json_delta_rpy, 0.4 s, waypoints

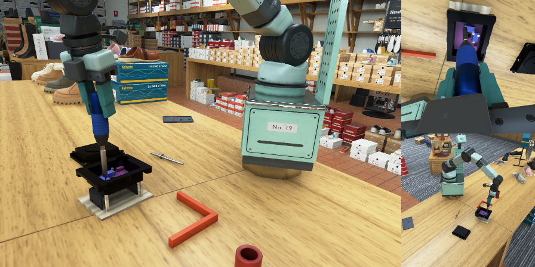R 396 339 239, -5 -21 -98, 97 -23 0, 34. Camera 81 870 389, 17 -93 -32, -98 -19 4

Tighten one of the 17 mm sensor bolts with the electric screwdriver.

{"arm": {"position": {"x": -0.4, "y": -2.3, "z": -1.4}, "grip": 0.25}}
